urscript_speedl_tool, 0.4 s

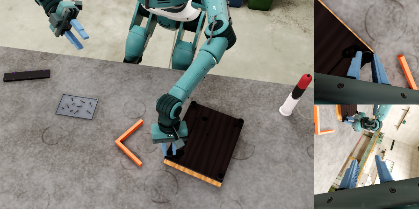R -236 740 714, 63 26 -73, 52 -84 15, 35. L 46 994 450, 4 97 -25, -99 1 -11, 21. Base. Camera 1830, 0 84 54, 100 0 0

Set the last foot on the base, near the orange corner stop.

speedl(in_tool([0.000, 0.000, 0.000, 0.00, 0.00, 0.00]), a=5) # right
rq_move(173) # right
speedl(in_tool([-0.005, 0.000, 0.021, 0.00, 0.00, 0.00]), a=5) # left
rq_move(234) # left
set_base([0.000, 0.000, 0.000])
